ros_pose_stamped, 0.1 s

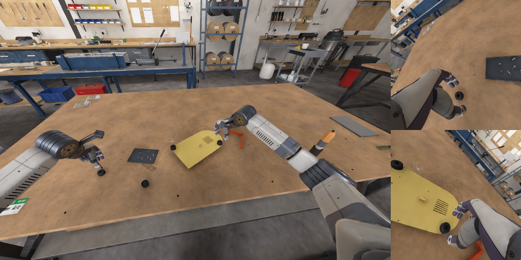R 651 -234 91, 1 0 -100, 94 34 0, 48, tips 15 15 124, 24 78 125, 6 78 125, -10 40 66, -21 39 59. L 553 368 94, -8 -13 -99, -90 -41 13, 55, tips 15 -12 125, 24 -82 126, 6 -82 125, -10 -40 66, -21 -39 59. Base. Head -8 40. Camera 134 -12 588, 76 -11 -64, -14 -99 0
right_pose: {position: {x: 0.6515, y: -0.2338, z: 0.0909}, orientation: {x: 0.575, y: 0.818, z: 0.000, w: 0.003}}
right_gripper: {position: 0.0482}
right_thumb: {thumb_x: 0.0145, thumb_y: 0.0150, thumb_z: 0.1243}
right_index: {index_x: 0.0240, index_y: 0.0778, index_z: 0.1252}
right_middle: {middle_x: 0.0058, middle_y: 0.0785, middle_z: 0.1248}
right_ring: {ring_x: -0.0099, ring_y: 0.0400, ring_z: 0.0659}
right_little: {little_x: -0.0210, little_y: 0.0392, little_z: 0.0589}
left_pose: {position: {x: 0.5532, y: 0.3681, z: 0.0942}, orientation: {x: 0.840, y: -0.537, z: 0.000, w: 0.075}}
left_gripper: {position: 0.0547}
left_thumb: {thumb_x: 0.0153, thumb_y: -0.0120, thumb_z: 0.1246}
left_index: {index_x: 0.0236, index_y: -0.0816, index_z: 0.1257}
left_middle: {middle_x: 0.0060, middle_y: -0.0818, middle_z: 0.1255}
left_ring: {ring_x: -0.0099, ring_y: -0.0399, ring_z: 0.0659}
left_little: {little_x: -0.0209, little_y: -0.0390, little_z: 0.0593}
base: {forward: 0.0000, left: 0.0000, turn_left: 0.000}
head: {pan: -0.144, tilt: 0.697}

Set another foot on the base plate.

right_pose: {position: {x: 0.6516, y: -0.2339, z: 0.0906}, orientation: {x: 0.575, y: 0.818, z: 0.000, w: 0.003}}
right_thumb: {thumb_x: 0.0146, thumb_y: 0.0151, thumb_z: 0.1244}
right_index: {index_x: 0.0240, index_y: 0.0779, index_z: 0.1252}
right_middle: {middle_x: 0.0058, middle_y: 0.0785, middle_z: 0.1247}
right_ring: {ring_x: -0.0099, ring_y: 0.0400, ring_z: 0.0656}
right_little: {little_x: -0.0208, little_y: 0.0393, little_z: 0.0589}
left_pose: {position: {x: 0.5526, y: 0.3933, z: 0.0740}, orientation: {x: 0.826, y: -0.564, z: -0.002, w: 0.012}}
left_gripper: {position: 0.0557}
left_thumb: {thumb_x: 0.0155, thumb_y: -0.0119, thumb_z: 0.1246}
left_index: {index_x: 0.0236, index_y: -0.0815, index_z: 0.1257}
left_middle: {middle_x: 0.0060, middle_y: -0.0822, middle_z: 0.1255}
left_ring: {ring_x: -0.0099, ring_y: -0.0400, ring_z: 0.0655}
left_little: {little_x: -0.0207, little_y: -0.0389, little_z: 0.0593}
base: {forward: 0.0000, left: -0.0002, turn_left: 0.000}
head: {pan: -0.144, tilt: 0.699}
